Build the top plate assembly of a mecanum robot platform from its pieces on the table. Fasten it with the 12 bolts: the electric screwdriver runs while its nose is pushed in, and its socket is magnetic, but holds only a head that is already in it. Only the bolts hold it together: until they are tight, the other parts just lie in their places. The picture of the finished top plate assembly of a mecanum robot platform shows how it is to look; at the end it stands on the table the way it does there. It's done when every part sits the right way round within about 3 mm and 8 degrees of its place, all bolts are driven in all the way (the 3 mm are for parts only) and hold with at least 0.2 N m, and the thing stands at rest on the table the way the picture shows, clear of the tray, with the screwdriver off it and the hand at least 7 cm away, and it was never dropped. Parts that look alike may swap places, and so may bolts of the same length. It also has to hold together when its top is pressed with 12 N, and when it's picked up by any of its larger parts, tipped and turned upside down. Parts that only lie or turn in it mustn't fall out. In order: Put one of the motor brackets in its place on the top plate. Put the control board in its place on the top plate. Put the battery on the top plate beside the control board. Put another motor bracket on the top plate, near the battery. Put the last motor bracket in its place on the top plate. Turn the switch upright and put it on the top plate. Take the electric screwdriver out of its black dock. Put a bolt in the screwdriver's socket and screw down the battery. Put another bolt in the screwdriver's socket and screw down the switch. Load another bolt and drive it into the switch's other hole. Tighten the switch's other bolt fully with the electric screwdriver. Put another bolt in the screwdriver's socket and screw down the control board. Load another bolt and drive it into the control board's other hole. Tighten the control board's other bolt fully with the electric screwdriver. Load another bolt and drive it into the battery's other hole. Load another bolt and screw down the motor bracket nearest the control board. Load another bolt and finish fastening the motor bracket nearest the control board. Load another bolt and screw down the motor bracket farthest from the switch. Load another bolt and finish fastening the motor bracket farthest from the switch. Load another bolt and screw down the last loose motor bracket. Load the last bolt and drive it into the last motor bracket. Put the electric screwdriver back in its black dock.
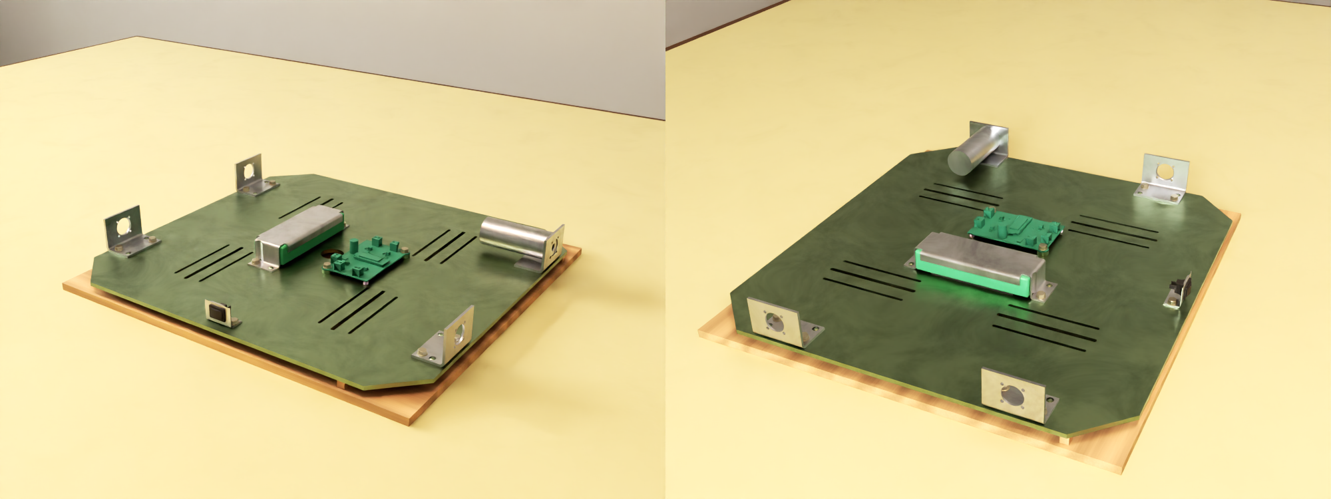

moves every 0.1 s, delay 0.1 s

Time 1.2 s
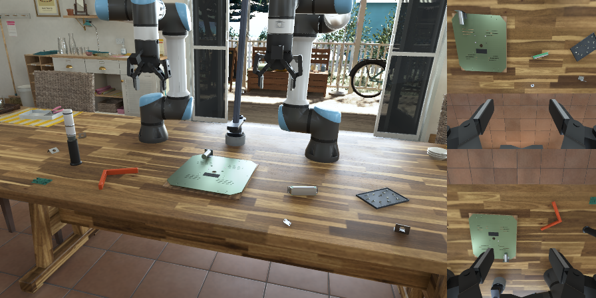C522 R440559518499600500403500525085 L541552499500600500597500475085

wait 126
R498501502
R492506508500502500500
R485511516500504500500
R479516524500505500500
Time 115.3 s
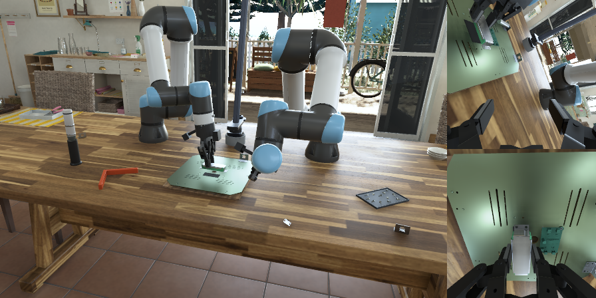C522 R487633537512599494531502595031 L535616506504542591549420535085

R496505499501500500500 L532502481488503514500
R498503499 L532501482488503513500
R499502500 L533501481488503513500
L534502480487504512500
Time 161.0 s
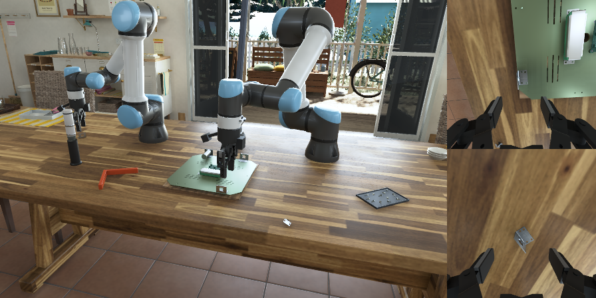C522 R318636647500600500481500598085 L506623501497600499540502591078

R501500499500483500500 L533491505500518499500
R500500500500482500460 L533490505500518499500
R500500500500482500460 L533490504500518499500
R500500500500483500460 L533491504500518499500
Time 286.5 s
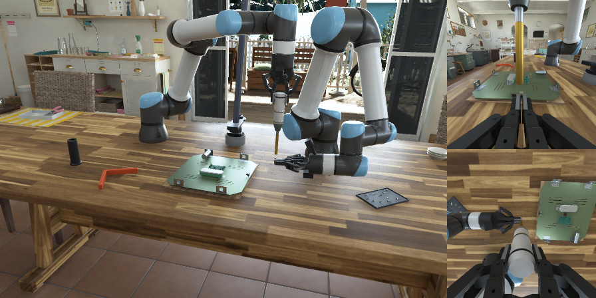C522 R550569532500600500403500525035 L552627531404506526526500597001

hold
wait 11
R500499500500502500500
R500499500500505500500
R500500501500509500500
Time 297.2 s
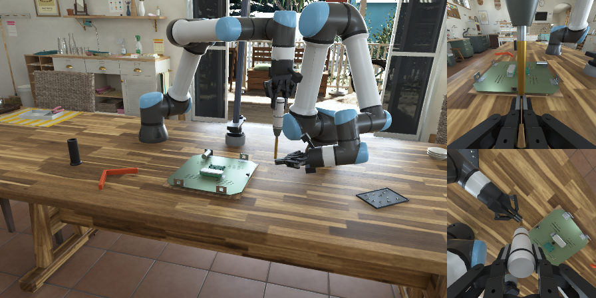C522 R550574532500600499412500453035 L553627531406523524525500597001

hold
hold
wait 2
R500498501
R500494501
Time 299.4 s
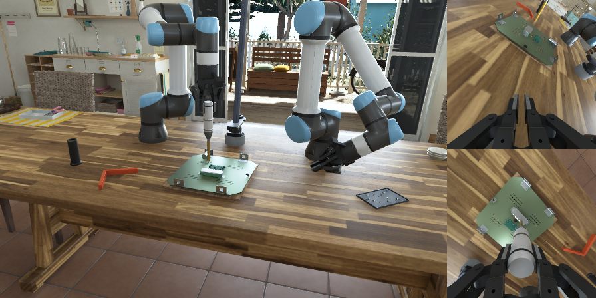C522 R485580538500600499412500453035 L587629525423559524491453588010

R484503501 L523502495508490485500
R492504501 L522502495507490486500
R497505501 L523502495507489486500
R500504501 L523502495507488486500
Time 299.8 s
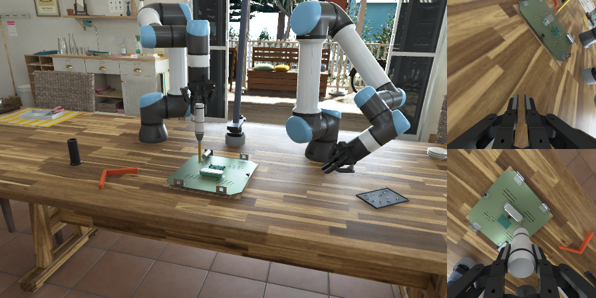C522 R478582538499600499412499453035 L596630522433571521469447579010

R501502500 L523502495506488486500
L522503496506488487500
R501499500 L522503496506487487500
L520502495505487487500
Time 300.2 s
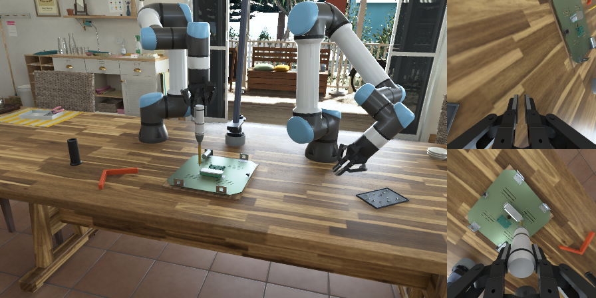C522 R478583538499600499412499453035 L606631521444581517445448565010

L521502495504486487500
L521502495504486488500
L521502495504486488500
L521502495503486488500
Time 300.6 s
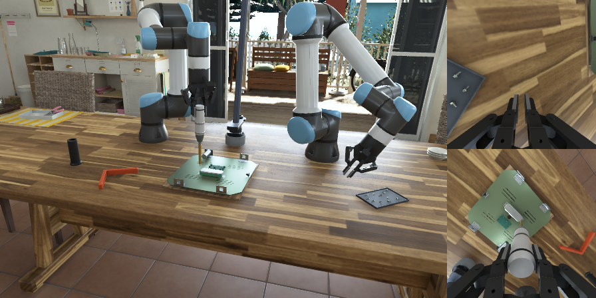C522 R479583538499600499412499453035 L615632518456589513424456548010

L521502496502485488500
L520501496502485489500
L520501496502485489500
L520502496502484489500
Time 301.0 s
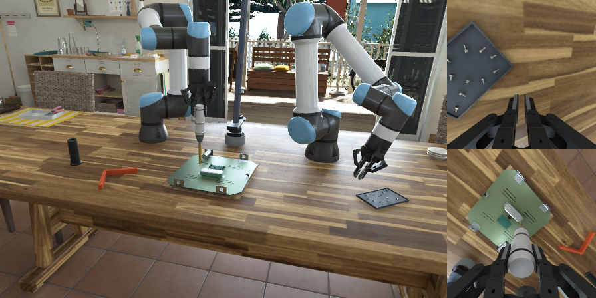C522 R479583538499600499412499453035 L626633517471595508408470524010

L519503496501484489500
L519503496500485490500
L520502496500484490500
L519502496500484490500
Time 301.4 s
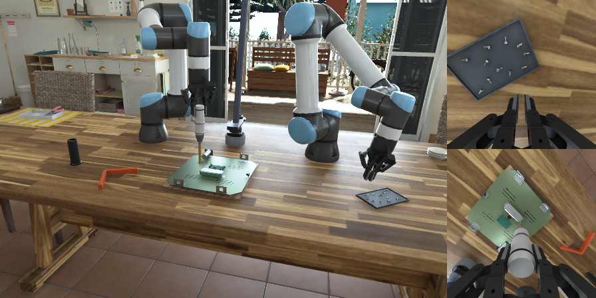C522 R479583538499600499412499453035 L633634515482598504402482504010

L517502496500485490500
L517502497499485491500
L515502498498486492500
L511502498499490494500
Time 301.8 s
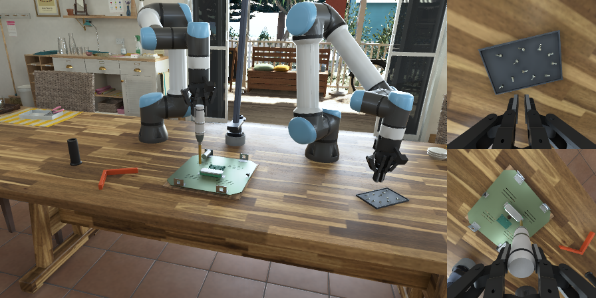C522 R479583538499600499412499453035 L641634514495600501402495480010

L507503499499494495500
L503506500
L501507500500499499500
L500506500
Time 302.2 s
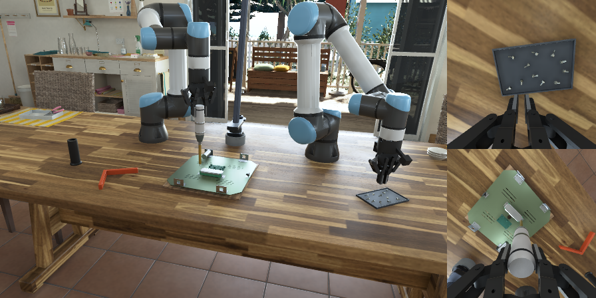C522 R479583538499600499412499453035 L644636513500600499404500473010

L500503500
hold
hold
hold
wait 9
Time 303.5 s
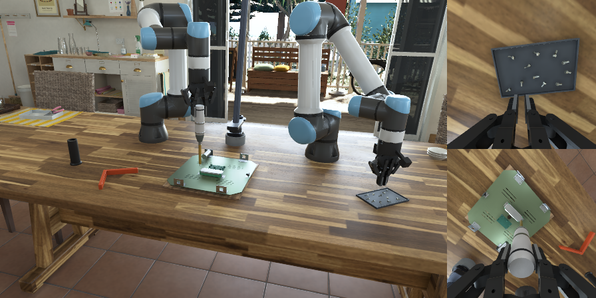C522 R479583538499600499412499453035 L644638513500600500404500472010

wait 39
R499501502 L500501499501500500503
R499506507 L501503498504502501503
R498511510 L501505496508504502494
R499512507 L501507495511504503500
R500510502 L501507496512504503500
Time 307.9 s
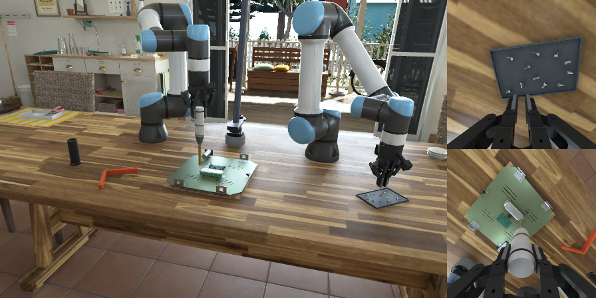C522 R478586541499600499412499453035 L644639512499600506403500475003

R500508500 L501506497509504502500
R500506500 L501505498505502501500
R501504500 L501505499
R501502501 L501505499
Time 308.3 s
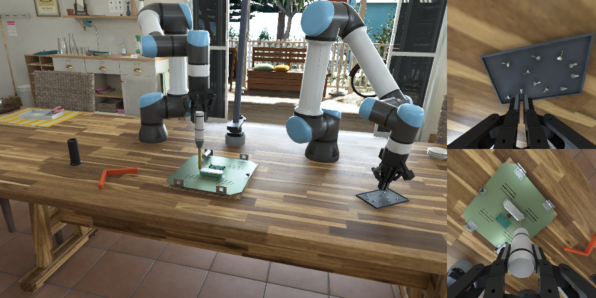C522 R478590541499600499412499453035 L644641511496598519402500480005

R500501500 L500505499
R499501500 L500504499
R499502500
R499503500
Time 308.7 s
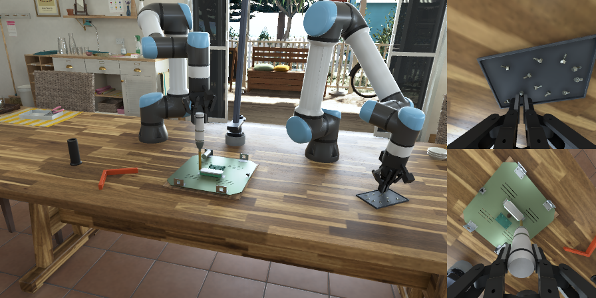C522 R478591541499600500412499453035 L644643510496598519402500480004

hold
hold
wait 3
R500501500
R500499499
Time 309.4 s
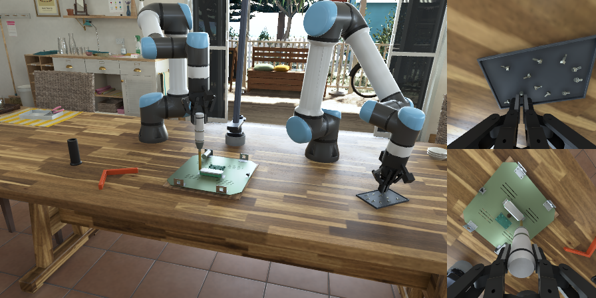C522 R478591541500600500412500453035 L644643510496598519402500480004

R500498499
hold
hold
hold
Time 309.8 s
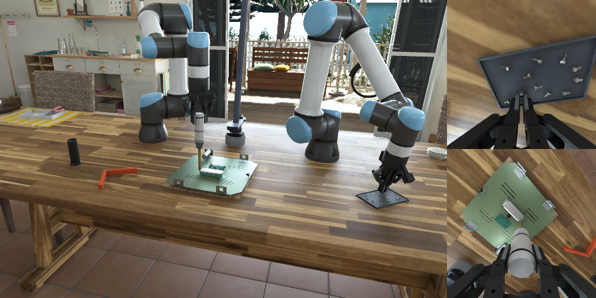C522 R478591541499600499412499453035 L644643510496598519402500480004

R500500500
R500501500
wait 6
R501501500
R501499501
R501499500
hold
hold
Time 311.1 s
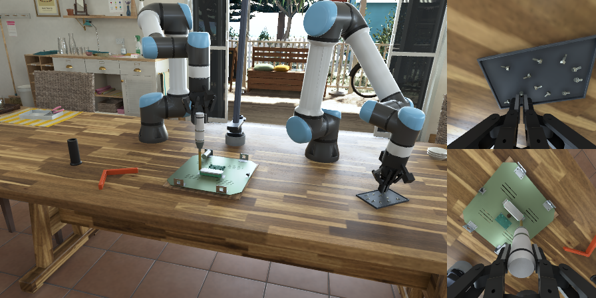C522 R478591541499600500412499453035 L644643510496598519402500480004

R500500500
R500501500
hold
R501502500
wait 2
R500501500
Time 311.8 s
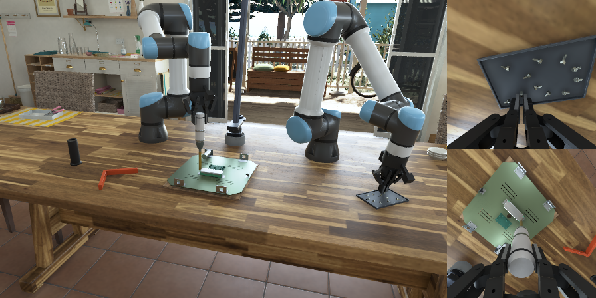C522 R479591541499600500412499453035 L644643510496598519402500480004

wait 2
R499500500
R498498500
R499498500
hold
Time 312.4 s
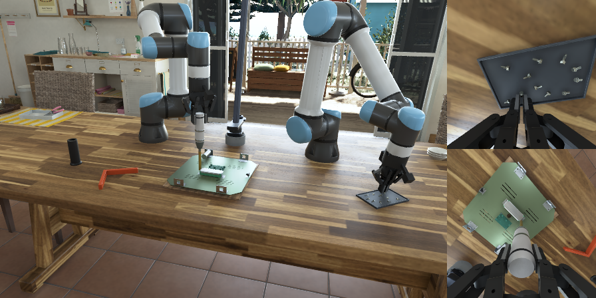C522 R478591541499600500412499453035 L644643510496598519402500480004

hold
R500500500
hold
R500501500
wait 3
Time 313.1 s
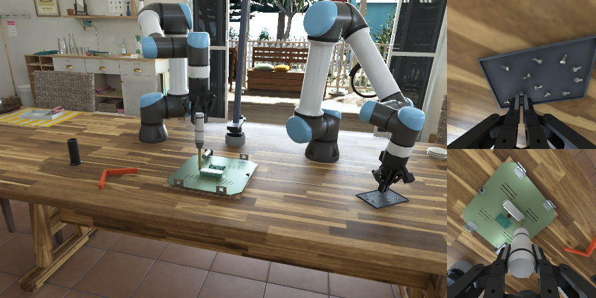C522 R478591541499600500412499453035 L644643510496598519402500480004

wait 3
R500499500
R499498500
hold
hold
R500499500
R500500500
R500501500
hold
R500502500
hold
hold
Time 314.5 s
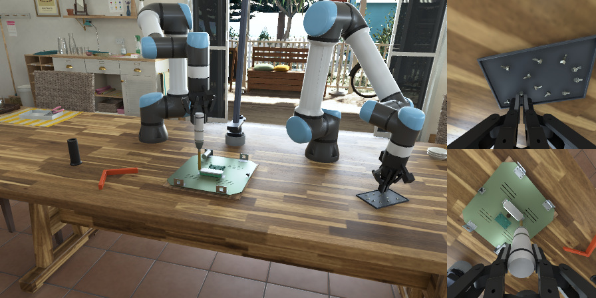C522 R478591541499600499412499453035 L644643510496598519402500480004

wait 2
R500500500
R501499499
R501499499
R501499499
hold
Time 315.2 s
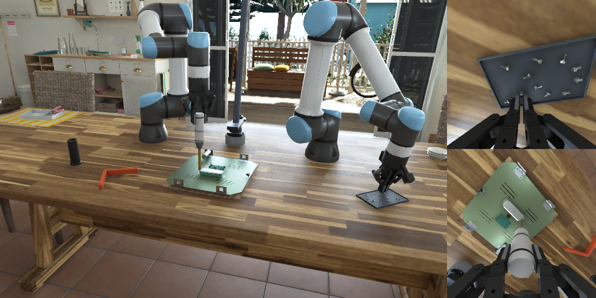C522 R478591541499600500412499453035 L644643510496598519402500480004

hold
R500500500
R500501500
R500501500
hold
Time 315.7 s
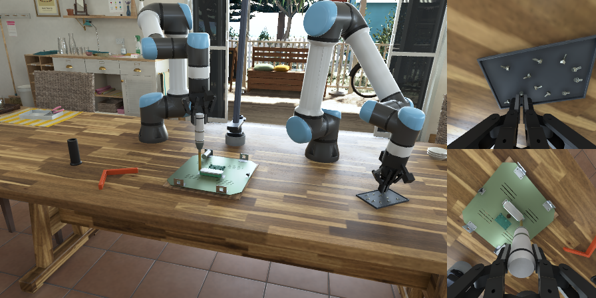C522 R478592541499600499412499453035 L644643510496598519402500480004

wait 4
R500500500
R500503500
R500505500
R500506500
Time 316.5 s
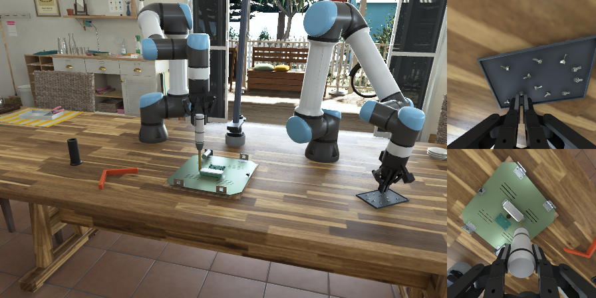C522 R478592541499600499412499453035 L644643510496598519402500480004

R500505501
hold
R500504502
R499505502
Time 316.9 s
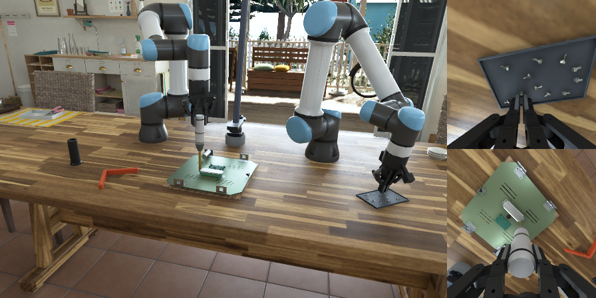C522 R478593541499600499412499453035 L644643510496598519402500480004

hold
hold
R499505500
hold
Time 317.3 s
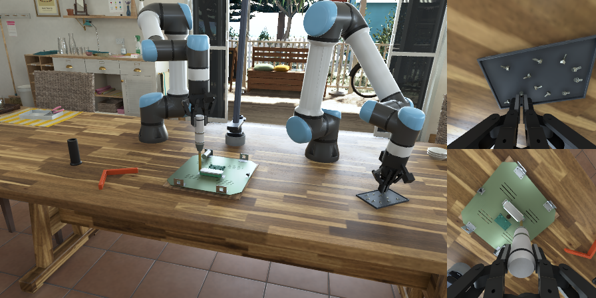C522 R478593541500600499412499453035 L644643510496598519402500480004

hold
hold
R500505500
hold
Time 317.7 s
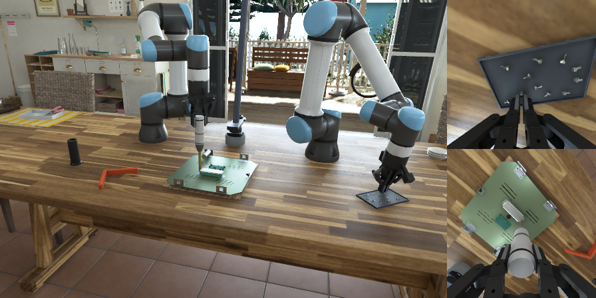C522 R478594541500600499412499453035 L644643510496598519402500480004

hold
R500505501
hold
R499505501
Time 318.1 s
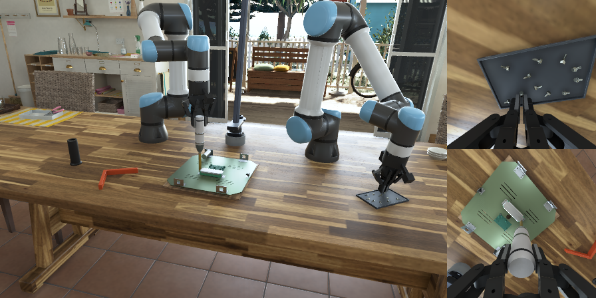C522 R478594541499600499412499453035 L644643510496598519402500480004

R499505501
hold
hold
hold
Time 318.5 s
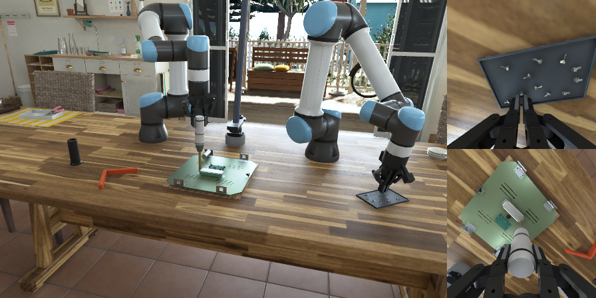C522 R478594541500600499412499453035 L644643510496598519402500480004

R500505501
hold
R499505501
hold
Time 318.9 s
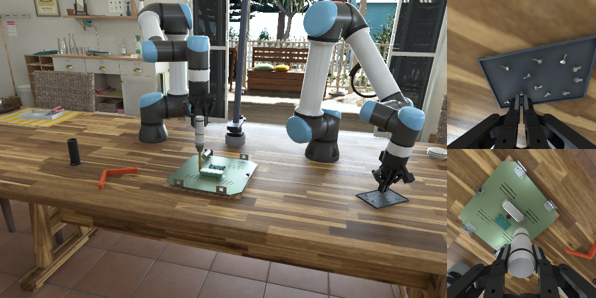C522 R478594541500600499412499453035 L644643510496598519402500480004

hold
R500505500
hold
R500505501
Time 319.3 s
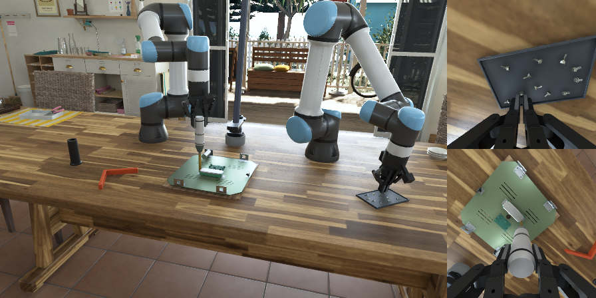C522 R478594541500600499412499452035 L644643510496598519402500480004

hold
hold
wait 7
L501501500500501500494
hold
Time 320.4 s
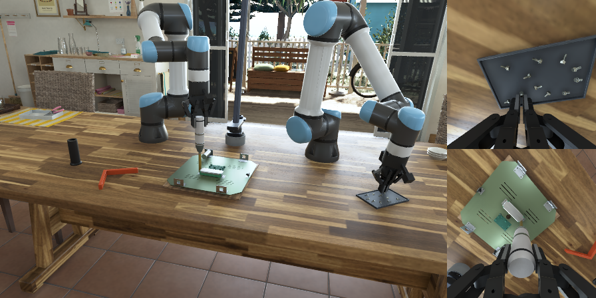C522 R478594541500600499412499453035 L644643510496598519402500480004

R499504500
R499502500
R500501500
R500500500
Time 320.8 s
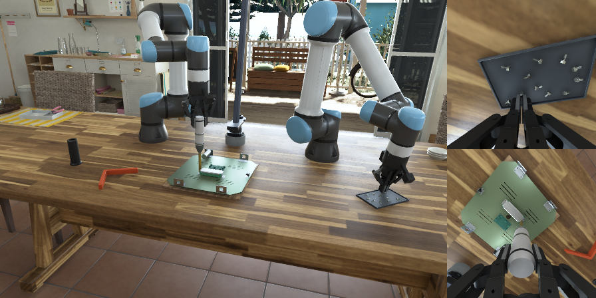C522 R478594541500600499412500452035 L645643510496598519402500481001

R500500500
R500500500 L500500500
L500498500
L500495500
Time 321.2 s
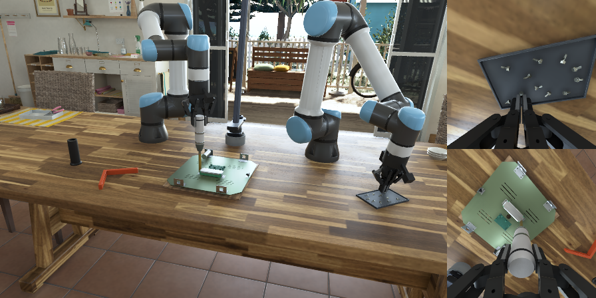C522 R478593541499600500412499452035 L645643510496598519402500481001

L500494500
L500496501
hold
hold
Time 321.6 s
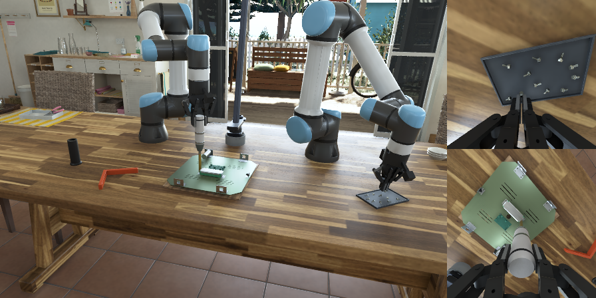C522 R478593541499600500412499453035 L645641510497598519402500481001

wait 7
R500502500
R500504500
hold
R499503501
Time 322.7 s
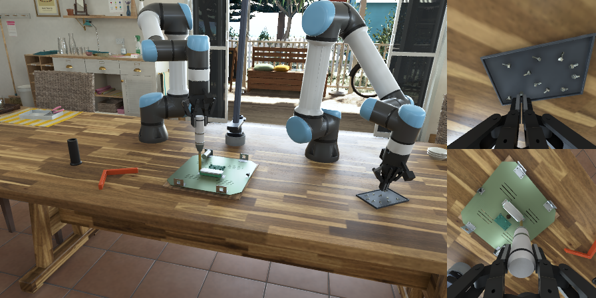C522 R478594541499600499412499453035 L645641511496598519402500481001

R499503501
R499504501
hold
hold
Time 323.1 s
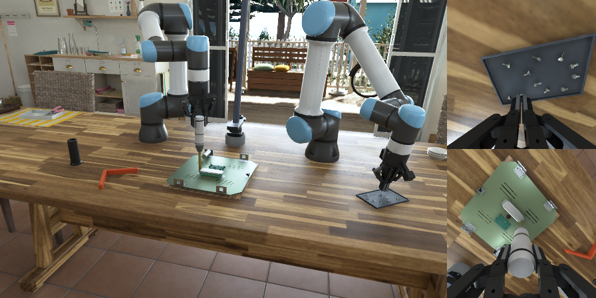C522 R478594541500600499412499452035 L645641511496598519402500481001

R500504500
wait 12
R500502500
R500501500
R500500500
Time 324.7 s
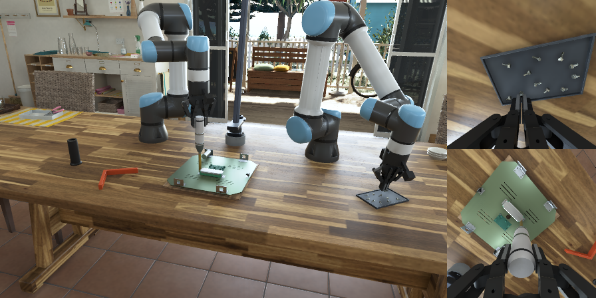C522 R478594541500600499412499453035 L645641511496598519402500481001

R500499500
R500499500
R500500500
hold
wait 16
